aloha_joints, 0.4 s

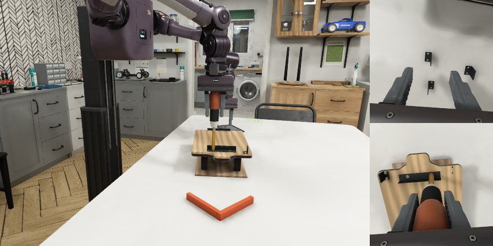R joints 108 48 -126 98 -66 9 37, 493 -276 215, 0 0 -100, -98 -19 0, 34. L joints 78 22 -107 82 -67 -9 -104, 477 86 92, 0 0 -100, -96 -26 0, 50. Torso joints 814. Base. Camera 633 -1108 395, -27 93 -25, 96 28 1
[1.362, 0.385, -1.867, 1.439, -1.169, -0.148, -1.820, 0.45, 1.887, 0.835, -2.195, 1.711, -1.156, 0.150, 0.646, 0.31, 0.814, 0.000, 0.000, 0.000]

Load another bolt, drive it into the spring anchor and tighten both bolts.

[1.362, 0.383, -1.867, 1.435, -1.169, -0.147, -1.822, 0.45, 1.871, 0.831, -2.197, 1.702, -1.143, 0.140, 0.644, 0.00, 0.814, 0.000, 0.000, 0.000]
